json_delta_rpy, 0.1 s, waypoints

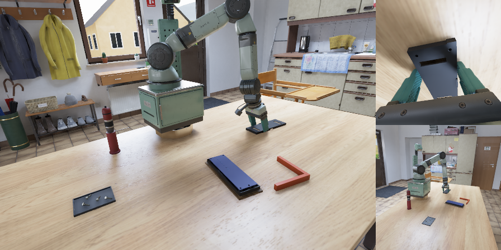R 277 331 780, 4 34 -94, -99 11 0, 71. Camera 888 -491 1195, -78 50 -37, 56 82 -6

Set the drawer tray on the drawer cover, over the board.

{"arm": {"position": {"x": 0.0, "y": -0.2, "z": 0.6}, "rotation": {"roll": 0.2, "pitch": -0.1, "yaw": 0.4}, "grip": 0.66}}
